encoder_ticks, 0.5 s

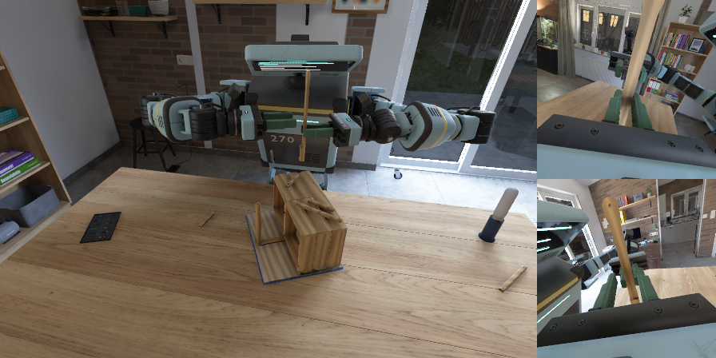R joints 132 34 -88 91 3 52 101, 473 22 1200, -34 94 -1, 94 34 0, 34. L joints 133 63 -90 130 127 -6 -24, 458 67 1168, 34 -94 0, -94 -34 -1, 18. Torso joints 362. Base. Camera 1154 114 1468, -82 -18 -54, -21 98 0
3548,2439,1047,3089,2082,2640,3194,34,3565,2764,1029,3529,3488,1982,1771,18,362,0,0,2048

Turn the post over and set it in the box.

3547,2444,1048,3087,2082,2648,3194,34,3565,2763,1029,3529,3488,1982,1771,13,362,0,0,2048
